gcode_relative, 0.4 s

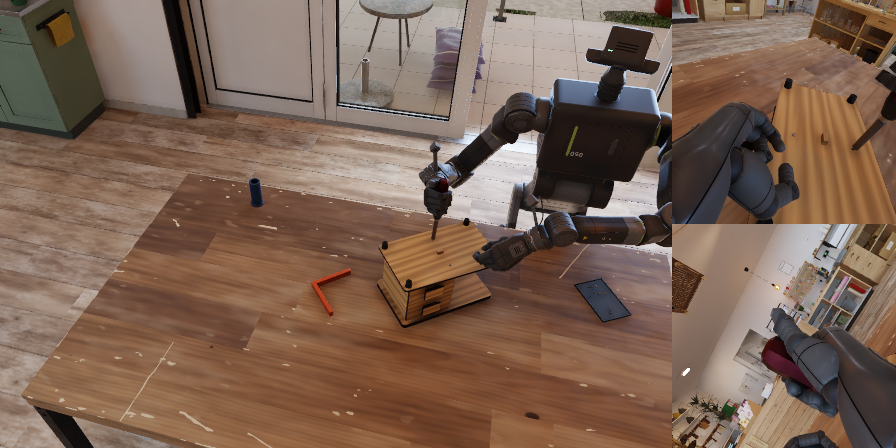R 433 -371 1115, 60 75 28, 76 -64 10, 0, tips 67 95 78, 21 34 82, 5 28 68, -11 27 64, -27 39 72. L 462 -285 969, -36 -65 -67, -87 49 0, 6, tips 17 -32 106, 18 -62 108, 6 -44 74, -10 -41 65, -21 -39 59. Base. Camera 1574 -375 2065, -70 -20 -69, -27 96 -1

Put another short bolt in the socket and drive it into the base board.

T1 G91 G1 X-0.2 Y0.1 Z0.6
T2 G91 G1 X0.0 Y0.0 Z0.0 A0.0 B0.0 C0.0 S5.3
